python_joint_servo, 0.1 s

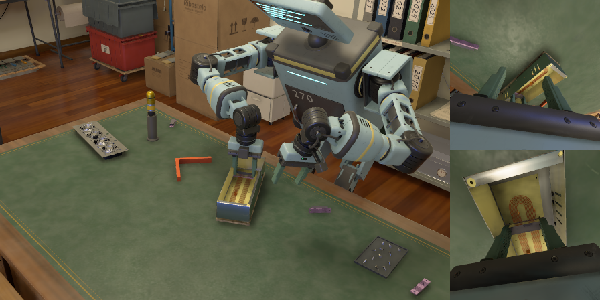R joints 121 11 -102 92 -90 78 -132, 487 3 50, 0 0 -100, -53 85 0, 52. L joints 101 45 -54 93 88 -96 -77, 567 241 164, 6 -32 -94, 86 -46 21, 66. Torso joints 352. Base. Camera 1554 954 918, -63 -61 -48, -71 71 2
right.servo_j([2.118, 0.197, -1.775, 1.597, -1.568, 1.367, -2.303])
right.gripper.move(0.052)
left.servo_j([1.762, 0.791, -0.941, 1.617, 1.536, -1.683, -1.340])
left.gripper.move(0.066)
torso.move(0.352)
base.move(0.000, 0.000, 0.000)

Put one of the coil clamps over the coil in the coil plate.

right.servo_j([2.104, 0.197, -1.792, 1.595, -1.583, 1.346, -2.302])
right.gripper.move(0.050)
left.servo_j([1.763, 0.790, -0.941, 1.616, 1.537, -1.684, -1.340])
